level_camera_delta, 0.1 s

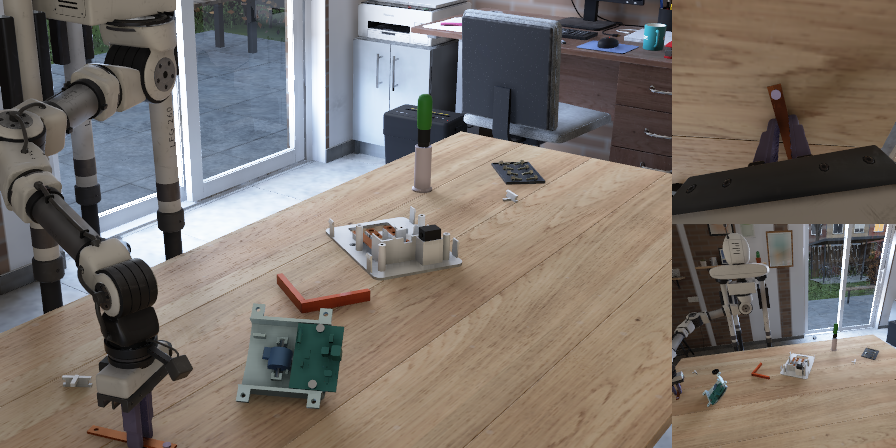R -269 767 1128, 0 100 0, -35 0 -94, 15. Base. Camera 779, 0 37 93, 100 0 0

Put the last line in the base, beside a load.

R500485500500500500485 B500500500
